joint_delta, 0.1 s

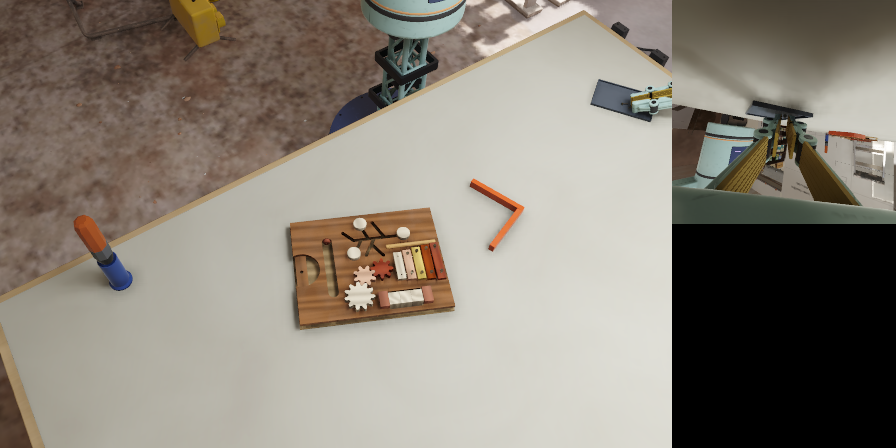R joints -34 88 63 -18 97 -9, 599 264 26, -57 -73 -37, 79 -61 0, 12. Torso joints 295. Base. Camera 1098 -937 1103, -47 29 -83, 54 84 -1

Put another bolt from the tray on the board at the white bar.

R500501499500501500488
